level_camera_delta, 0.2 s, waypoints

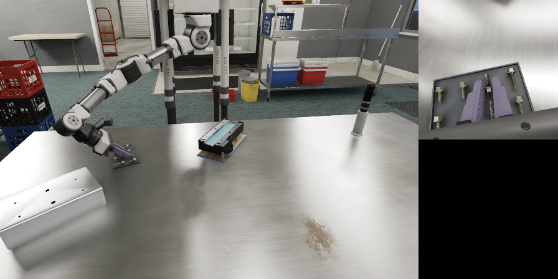R -318 499 820, 65 70 31, 43 0 -90, 14. Base. Camera 520, 0 47 88, 100 1 0

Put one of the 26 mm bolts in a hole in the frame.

R501493500499500500495 B500500500
